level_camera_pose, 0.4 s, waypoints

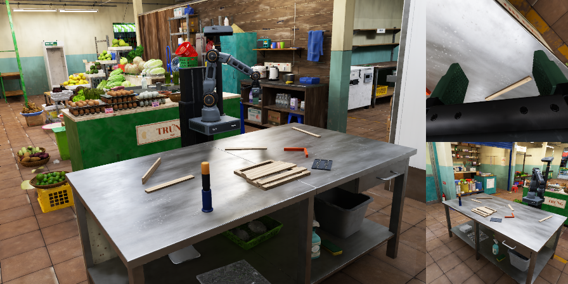R 298 422 2475, 0 100 -1, 14 1 99, 94. Base. Camera 1415, -1 28 96, 100 4 0
R575605869500600499514501599094 B500500500

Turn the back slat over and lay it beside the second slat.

R584605870500600499527501596054
